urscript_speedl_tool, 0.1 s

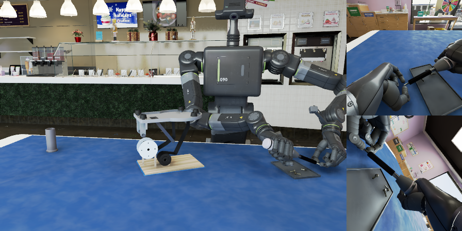R 358 348 856, -16 78 -60, 50 -47 -73, 0, tips 36 65 102, 20 36 71, 5 34 71, -9 29 66, -21 28 66. L 510 369 919, -56 82 -11, -19 1 98, 3, tips 17 -34 106, 18 -59 108, 7 -44 66, -10 -43 57, -22 -42 52. Base. Camera 381, 0 20 98, 100 1 0

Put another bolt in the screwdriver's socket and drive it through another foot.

speedl(in_tool([-0.013, 0.000, -0.002, 0.00, 0.00, 0.00]), a=5) # right
rq_move(255) # right
set_thumb([0.000, 0.000, 0.000]) # right
set_index([0.000, 0.000, 0.000]) # right
set_middle([0.000, 0.000, 0.000]) # right
set_ring([0.000, 0.000, 0.000]) # right
set_little([0.000, 0.000, 0.000]) # right
speedl(in_tool([0.000, 0.000, 0.000, 0.00, 0.00, 0.00]), a=5) # left
rq_move(244) # left
set_thumb([0.000, -0.016, -0.001]) # left
set_index([0.000, 0.000, 0.000]) # left
set_middle([0.000, 0.004, 0.020]) # left
set_ring([0.000, 0.007, 0.017]) # left
set_little([0.000, 0.000, 0.000]) # left
set_base([0.000, 0.000, 0.00])
